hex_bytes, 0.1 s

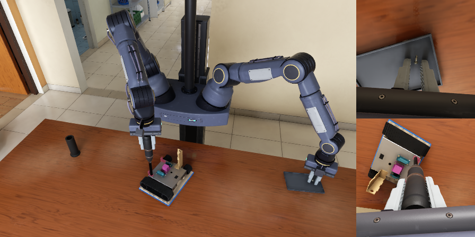R -125 691 700, 0 100 0, -100 0 -2, 32. L 565 900 690, 0 100 0, 87 0 -49, 16. Base. Camera 915, -1 62 78, 100 1 0

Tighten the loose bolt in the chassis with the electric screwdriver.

8087F6799800800800FFF800800800800800800CEF800800800
